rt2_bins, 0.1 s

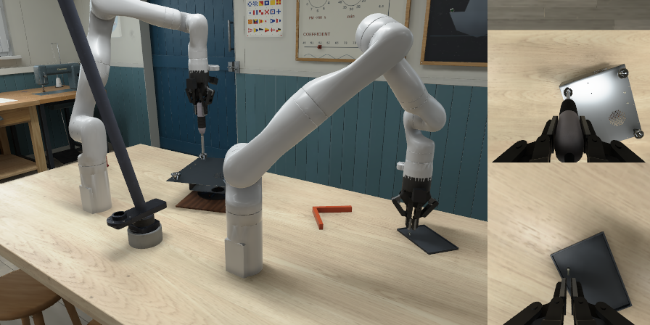R 469 -633 52, 0 0 -100, 46 -89 0, 6. L 453 175 309, 0 0 -100, 0 -100 0, 31. Camera -679 -907 599, 75 58 -31, 61 -79 -2

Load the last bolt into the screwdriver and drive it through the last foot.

0 128 128 128 128 128 128 231 128 128 127 128 128 128 191
